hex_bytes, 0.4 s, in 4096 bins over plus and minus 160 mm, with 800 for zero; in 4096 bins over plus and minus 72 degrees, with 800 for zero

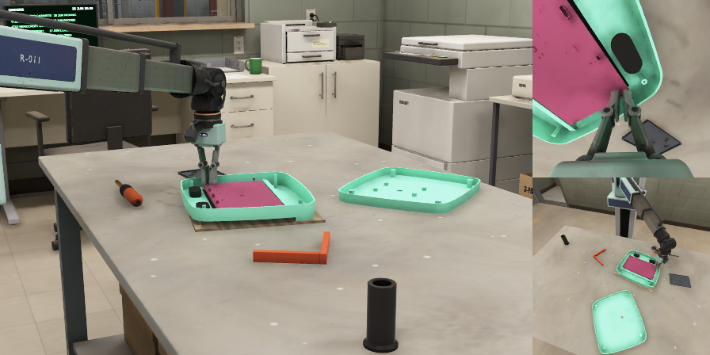R -141 430 1792, 0 100 0, -95 0 31, 5. Base. Camera 473, 0 23 97, 100 1 0

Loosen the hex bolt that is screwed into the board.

800800800800800800F3A800800800
